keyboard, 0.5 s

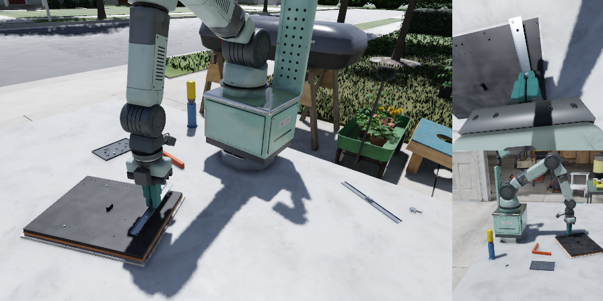R -169 465 571, 0 100 0, 97 0 -24, 7. Camera 527, 1 48 88, 100 -3 0

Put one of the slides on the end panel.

> f11 s4 x6
